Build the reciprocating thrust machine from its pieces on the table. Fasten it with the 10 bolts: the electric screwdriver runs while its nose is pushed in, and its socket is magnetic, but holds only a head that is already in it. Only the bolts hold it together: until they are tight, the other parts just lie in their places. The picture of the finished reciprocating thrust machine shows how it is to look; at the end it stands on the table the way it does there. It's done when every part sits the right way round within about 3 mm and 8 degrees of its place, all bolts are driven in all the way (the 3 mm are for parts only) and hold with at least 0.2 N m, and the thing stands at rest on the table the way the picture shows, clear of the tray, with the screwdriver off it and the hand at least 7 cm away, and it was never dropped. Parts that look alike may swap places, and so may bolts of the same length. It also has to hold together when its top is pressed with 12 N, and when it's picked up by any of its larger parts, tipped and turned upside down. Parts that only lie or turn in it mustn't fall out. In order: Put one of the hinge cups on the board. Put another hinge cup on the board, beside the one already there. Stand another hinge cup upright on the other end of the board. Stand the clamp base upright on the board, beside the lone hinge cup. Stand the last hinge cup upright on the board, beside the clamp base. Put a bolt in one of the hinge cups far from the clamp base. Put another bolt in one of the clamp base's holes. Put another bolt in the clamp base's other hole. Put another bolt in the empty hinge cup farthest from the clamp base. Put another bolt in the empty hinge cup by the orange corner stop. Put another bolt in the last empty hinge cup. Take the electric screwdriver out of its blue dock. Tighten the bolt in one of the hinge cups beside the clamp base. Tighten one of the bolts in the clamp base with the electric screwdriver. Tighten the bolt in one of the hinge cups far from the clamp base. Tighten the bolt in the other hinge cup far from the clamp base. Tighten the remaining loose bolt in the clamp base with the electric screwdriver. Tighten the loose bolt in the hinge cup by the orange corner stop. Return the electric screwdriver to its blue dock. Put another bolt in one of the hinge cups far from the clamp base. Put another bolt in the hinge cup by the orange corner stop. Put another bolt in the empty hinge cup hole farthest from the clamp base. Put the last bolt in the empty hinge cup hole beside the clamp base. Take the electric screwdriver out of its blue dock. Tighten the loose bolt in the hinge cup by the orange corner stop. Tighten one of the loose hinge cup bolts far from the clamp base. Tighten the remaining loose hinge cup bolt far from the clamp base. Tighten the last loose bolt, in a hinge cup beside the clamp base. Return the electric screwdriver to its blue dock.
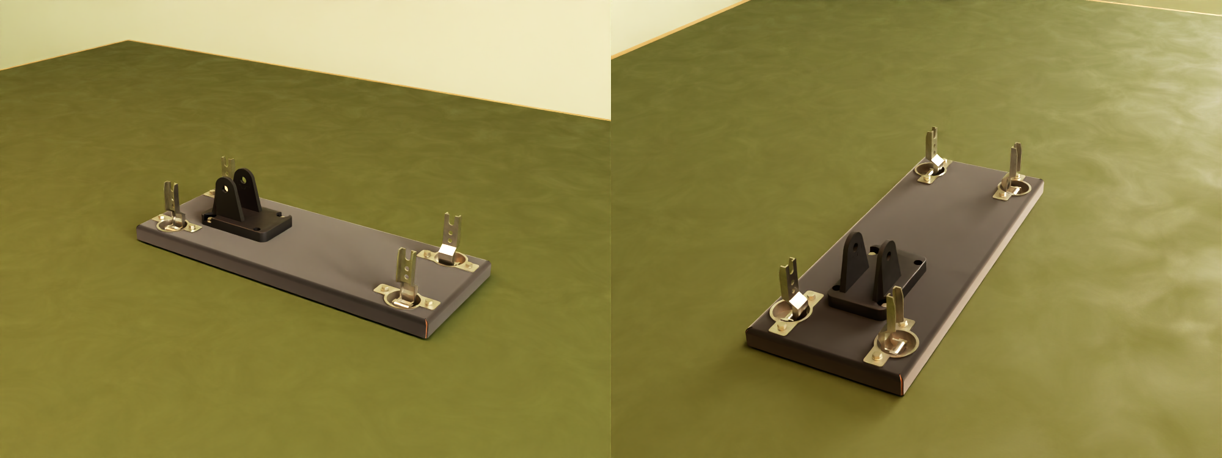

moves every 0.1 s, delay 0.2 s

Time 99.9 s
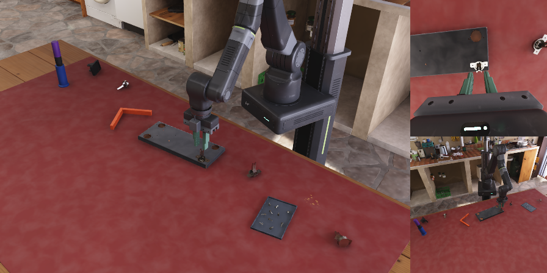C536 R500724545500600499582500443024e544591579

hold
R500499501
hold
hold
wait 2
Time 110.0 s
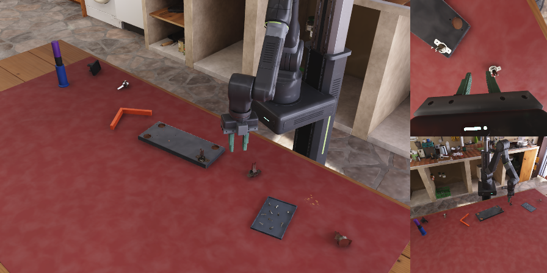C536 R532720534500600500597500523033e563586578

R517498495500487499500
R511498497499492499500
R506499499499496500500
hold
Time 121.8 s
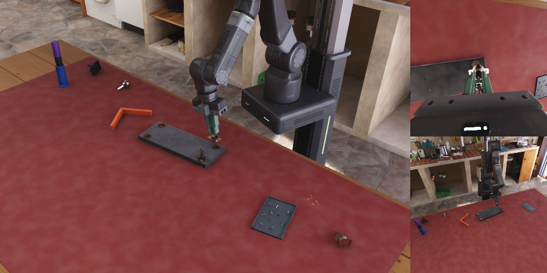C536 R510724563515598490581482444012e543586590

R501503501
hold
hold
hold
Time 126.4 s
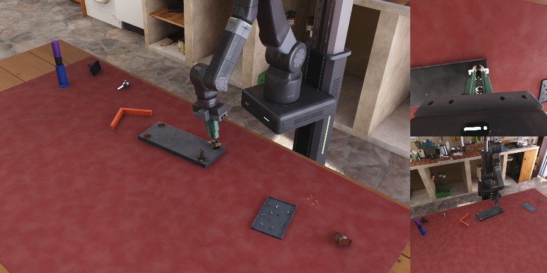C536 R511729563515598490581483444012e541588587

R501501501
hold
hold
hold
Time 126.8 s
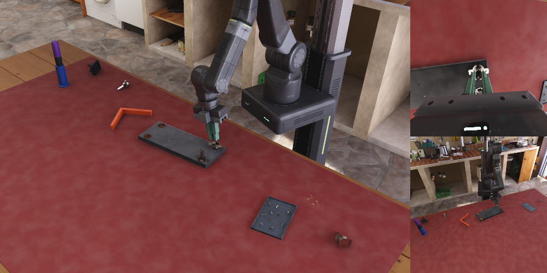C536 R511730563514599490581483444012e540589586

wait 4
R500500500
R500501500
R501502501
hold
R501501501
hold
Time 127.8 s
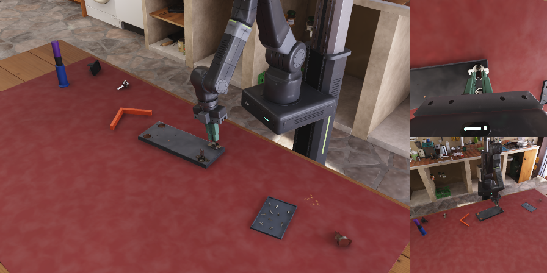C536 R511731563514599490581483444012e539589586

R500500501
R499500501
R499500501
R499500501500500500500
R499500501
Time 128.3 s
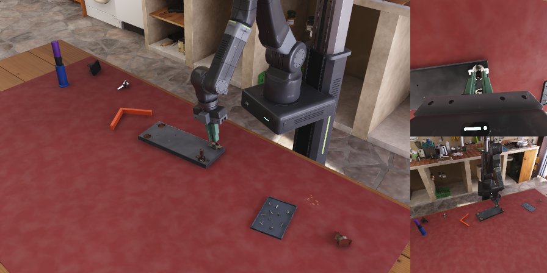C536 R511731563514598490581483444012e539590586

R500500501501500501500
R501500501502500504500
R501500501503500506500
R502500500504500506500
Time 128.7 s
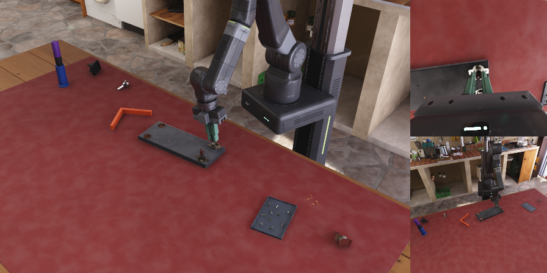C536 R511732563513599491581484444012e540589585

R503500499505500506500
R503500499505500507500
R502500499503500506500
R502501500501500503500
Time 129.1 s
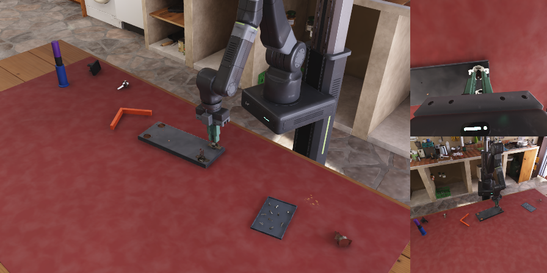C536 R511732563504600498582496443012e544589582

R501502500
R501502500
R500502500
R501503500
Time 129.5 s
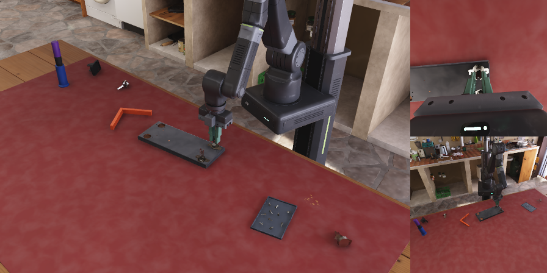C536 R512732563499600500582500443012e545589581

R501503501
hold
hold
hold
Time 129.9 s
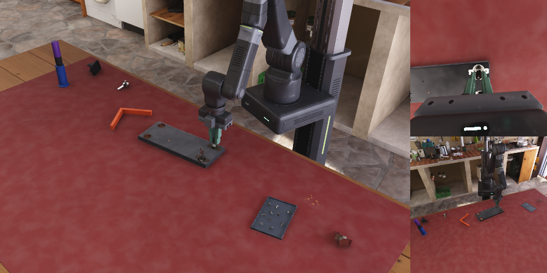C536 R512733563500600500582500443012e544590580

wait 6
R501501500500500500514
R501501500500500500512
hold
hold
hold
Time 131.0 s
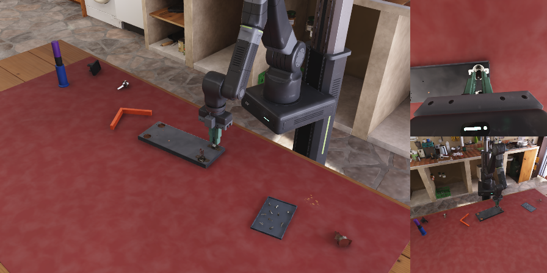C536 R512734562500600500582500443013e544590580

hold
hold
R500495501
R500490501
R501483501
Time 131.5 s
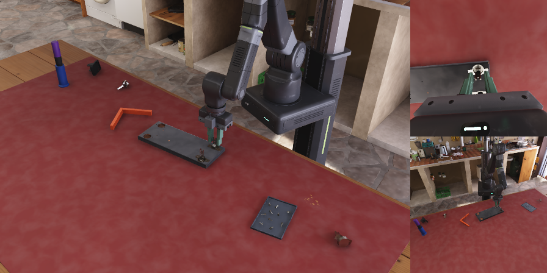C536 R512734562500600500582500443024e544590580

R501477501
R501478500
R500484500
R500492500
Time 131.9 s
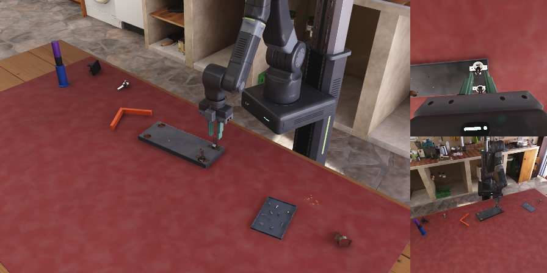C536 R512726562499600500582500443024e548586585

hold
hold
R500499501
hold
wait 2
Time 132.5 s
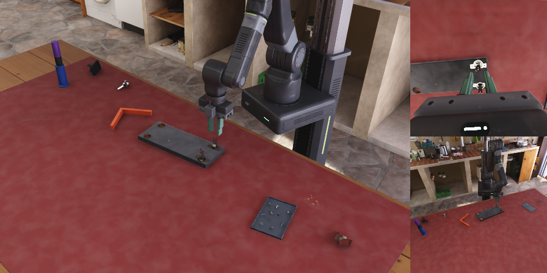C536 R512723562500600500582500443024e550584588

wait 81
R502500499
R505499496499499500500
R510499491499497500500
R517498483499496501500
R523498476498495501500
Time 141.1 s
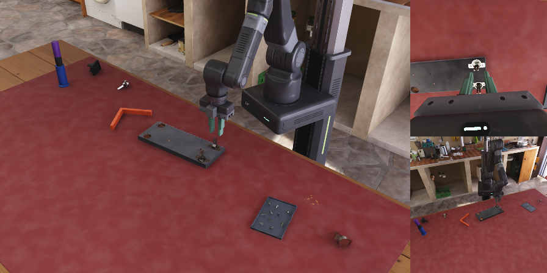C536 R513723561500600499583500445024e551584588

R529497469497493501500
R532497465496492502500
R534497463496491502500
R535497463497491502504
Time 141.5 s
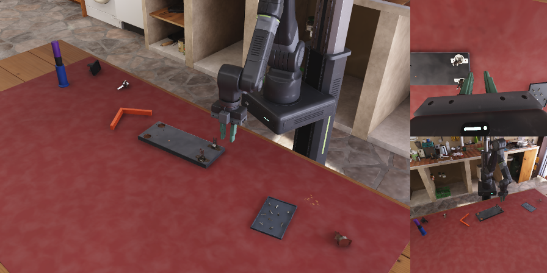C536 R526722547497600495589500454024e560584584

R535497463497491502500
R535497464496491502500
R535497463496491502500
R535498463497492502505
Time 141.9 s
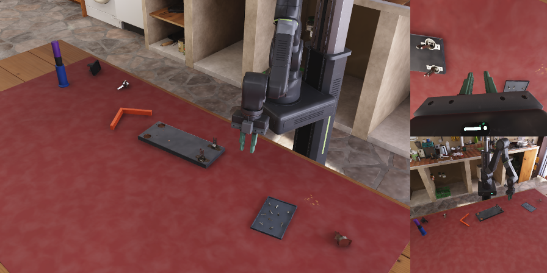C536 R541721530494599490594502466024e570585579

R535497463497492502500
R535497464497491502497
R534497464497491502500
R534497463497492503500
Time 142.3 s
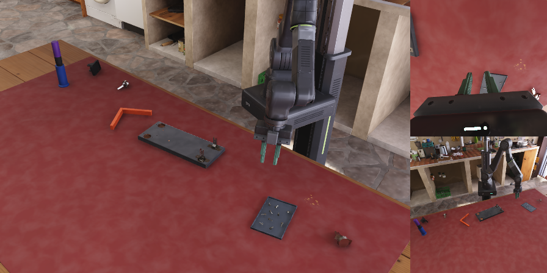C536 R557720513492599486598505479029e578587573

R535497463497492503508
R535497463497491503500
R534497463497491503500
R534497463497492503500
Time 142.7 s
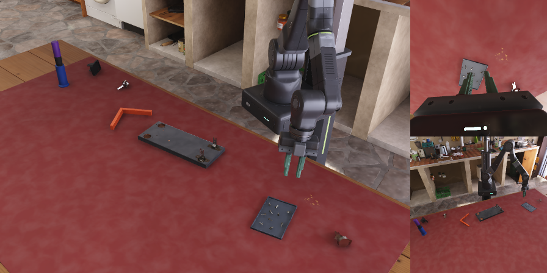C536 R570719498490598481599508490026e585590569

R534497464497492503500
R534497464497491503500
R534497464497491503500
R531497466498492503500
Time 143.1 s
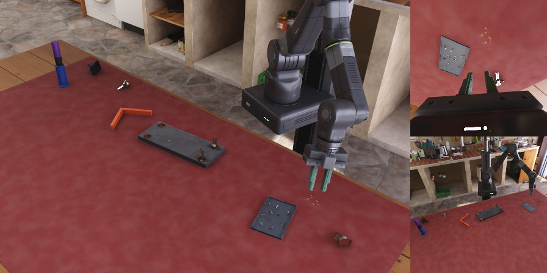C536 R585718481488596476599513502027e593596562

R527497470498494503504
R521497477498495502500
R514497485498496501500
R508498492499498501500
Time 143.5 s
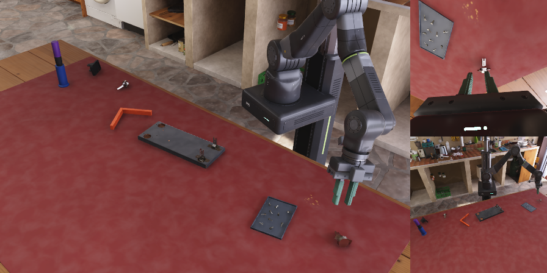C536 R598717467486595472597518513027e601603556

R504499497500499500503
R501499500499500500497
R499499501499500500500
hold
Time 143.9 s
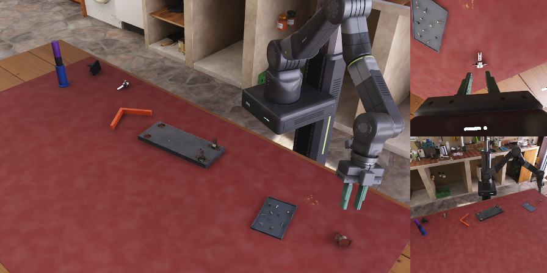C536 R602716463486595471597519515031e603606554

R499499501500500500507
hold
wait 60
R499501501500500501500
R499502501499501503500
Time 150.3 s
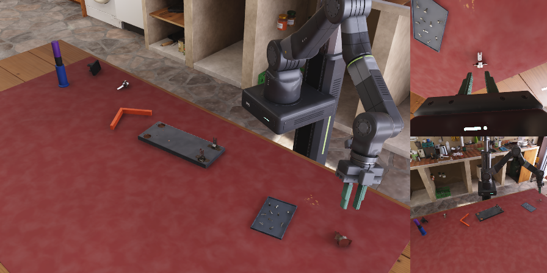C536 R602716463485594471597520515028e603606554

R498505501497502507500
R498508501495503510500
R498512500492504513500
R498515500490503514500
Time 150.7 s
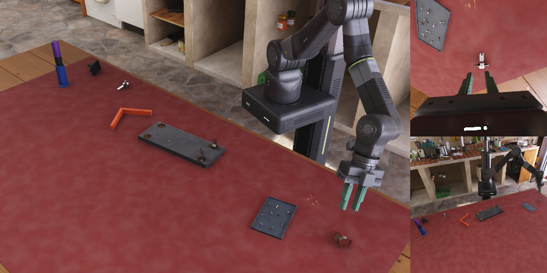C536 R601718463478592469595527513028e605607554

R497516500488501513500
R498517500486500511500
R500517500485498507503
R502517500486497503500
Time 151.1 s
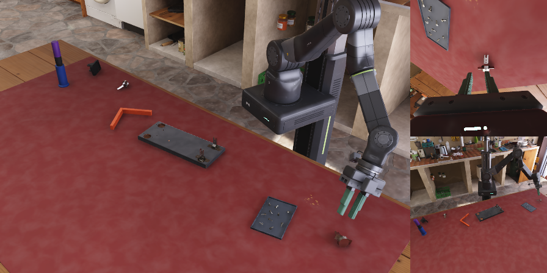C536 R600726463457578454587549502028e610613550

R502515500488497500500
R502513499490496498500
R502510500492497496495
R501507501495498496500
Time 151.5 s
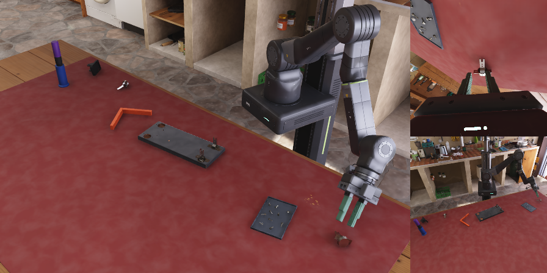C536 R601733463457568440586551497031e610617547

R501503501
R500501501499499499506
hold
R499499500500500500500
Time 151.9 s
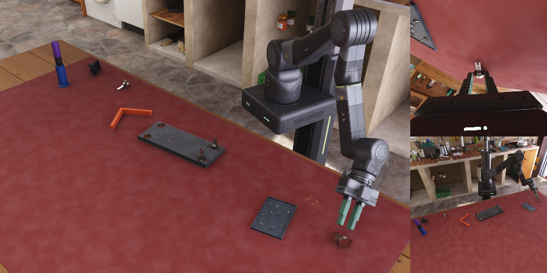C536 R602735463462566435588547496026e607619544

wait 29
R500499501500500500503
R499500500500500500503
R498502498500500501495
R496505495
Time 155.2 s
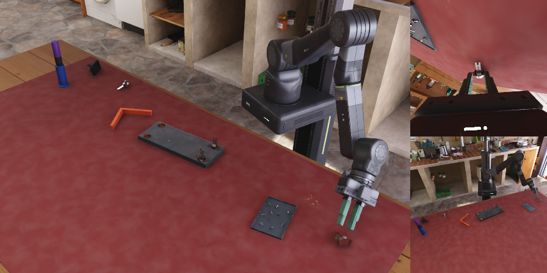C536 R602735463462566435588547496026e607619544

R496506492500499501494
R495507492
R495507493
R496505495
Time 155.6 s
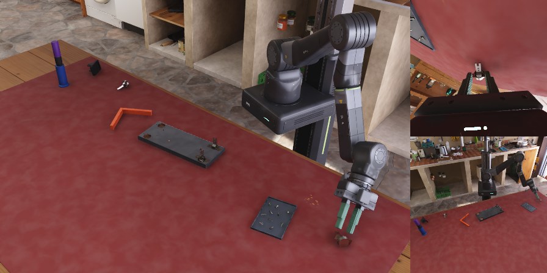C536 R601737460461565435587549497029e606621542

R497503497
R498501499
hold
R500500500500500500480
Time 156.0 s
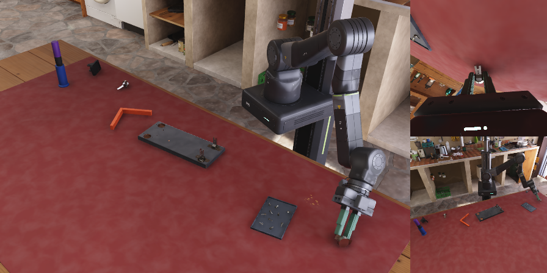C536 R599740458461565435587549497020e605624540

hold
hold
hold
hold
hold
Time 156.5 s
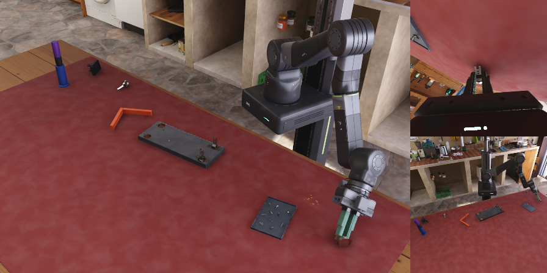C536 R599740458461565435587549497013e605625540

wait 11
R499499501
R499496501
R500493501501500501500
R500491501503499504500
R500490501505497507500
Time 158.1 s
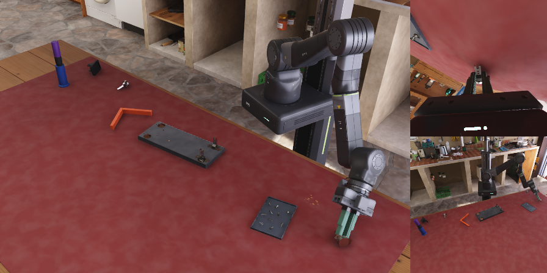C536 R599739458461566435587549498013e605624541

R500491501508495511500
R500492500511494515500
R500495500515493518500
R499498501517492520500
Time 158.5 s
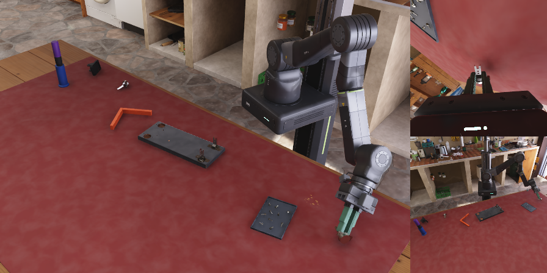C536 R599736458456566439580560508013e607622542

R500500501518491521500
R500500501519491521500
R500499501520492520500
R499499501521492519500
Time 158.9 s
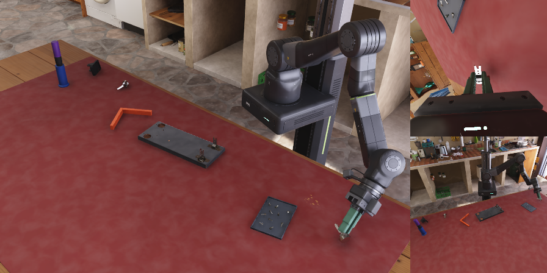C536 R599735457444566451557575535013e614626542

R499499500521491519500
R499499501522492518500
R500499501523492517500
R500498501523492517500
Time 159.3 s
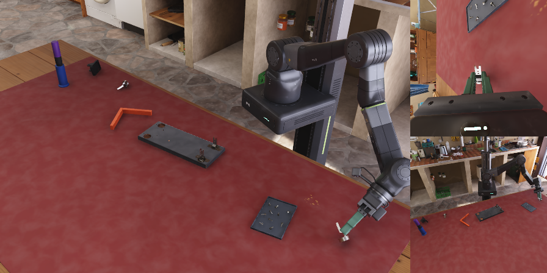C536 R599735457431562463529570565013e619633540

R500498501523493516500
R500498501524494515500
R500499501524494515500
R500499500524494514500
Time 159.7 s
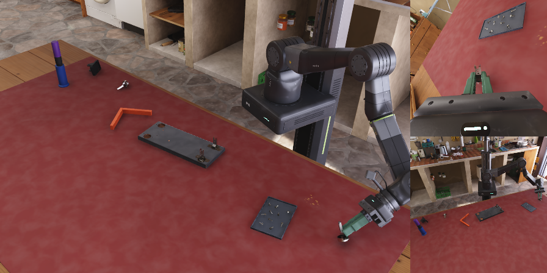C536 R599735458420555476505546588013e623643538

R500500500522495512500
R500501501518496509500
R500503501513497507500
R499505501509499505500
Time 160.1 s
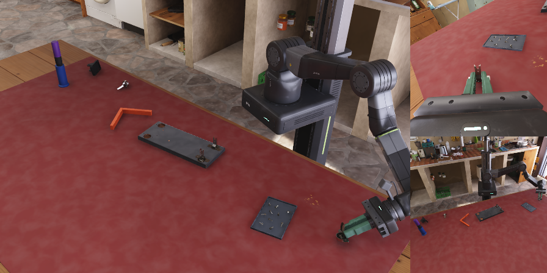C536 R599735458412545487492512599013e626655535

R499506500505499503500
R499506500
R499505501
R500503501
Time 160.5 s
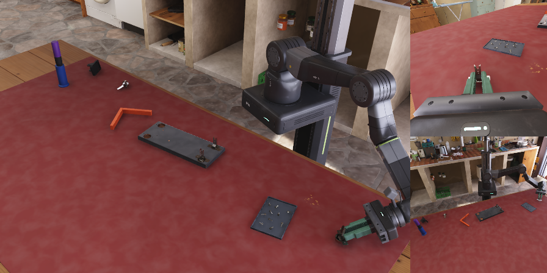C536 R599737457409540490489500599013e627662534

hold
hold
hold
hold
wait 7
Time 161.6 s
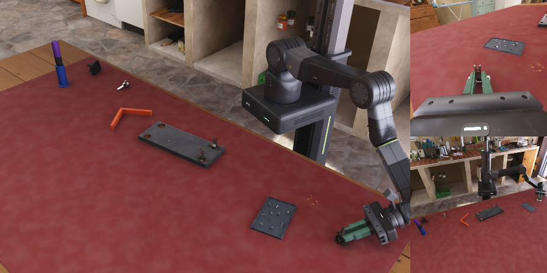C536 R599738458409540490489500599013e627663534

R499500501500500499515
R499500501500500499513
hold
hold
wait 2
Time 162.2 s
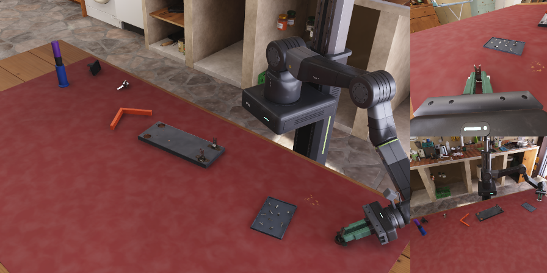C536 R599738458409541490489500599013e627663534

hold
R499499500501500498500
R499500500501500494500
R499499501501500487500
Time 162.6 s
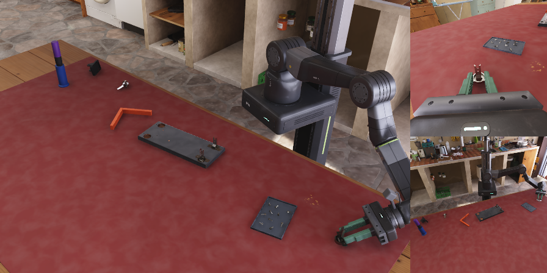C536 R599739458409541490489500599026e627663534

R498499501502500480500
R498498501503500476500
R499498501503500473500
R500497501503500472500
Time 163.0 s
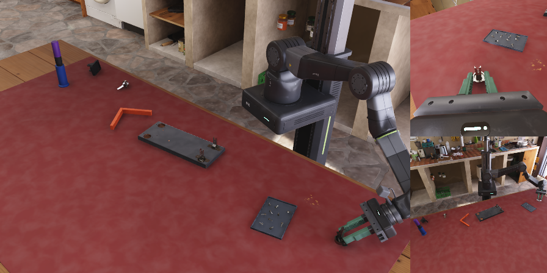C536 R599739457418557491489500599026e624654535

R500497501503501472500
R500497501503500472500
R500496501504500472500
R500495501504500473500
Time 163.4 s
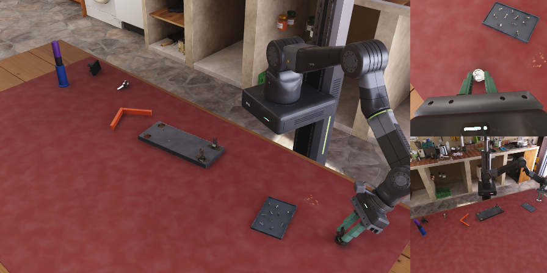C536 R599738458453588495489500599026e612635537

R501495500503500474500
R501495501502500479500
R501496501502500486475
R501497501501500492500
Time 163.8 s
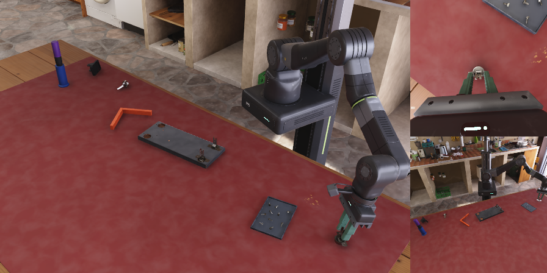C536 R599737458486599499489500599026e604629537

hold
hold
hold
hold
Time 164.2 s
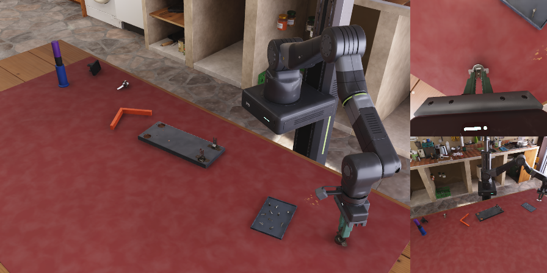C536 R599736458501600500489500599012e599628537

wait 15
R500498501
R500494501
R499490501
R498483502
R497478504500502500500
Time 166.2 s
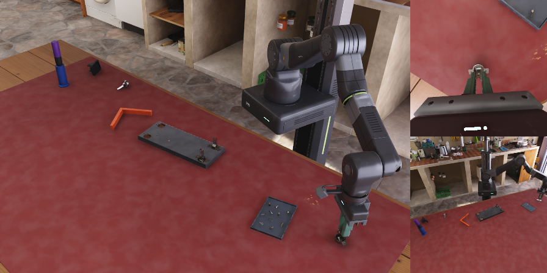C536 R599734458500600500489500599012e599627537

R492475508500504500500
R486475514500506500500
R479479522500510499500
R473483528500513499500
